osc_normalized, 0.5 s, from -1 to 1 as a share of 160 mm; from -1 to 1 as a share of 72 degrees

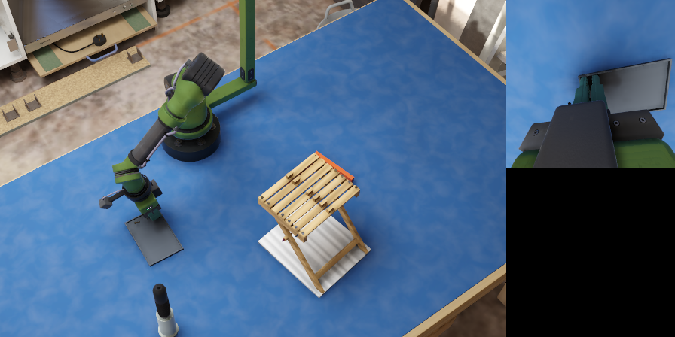R 169 -216 18, 1 20 -98, 100 -7 0, 8. Camera 1139 -574 1605, -48 33 -81, 57 82 0

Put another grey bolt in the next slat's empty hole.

[0.000, -0.001, 0.064, 0.000, 0.000, 0.006, 1.00]
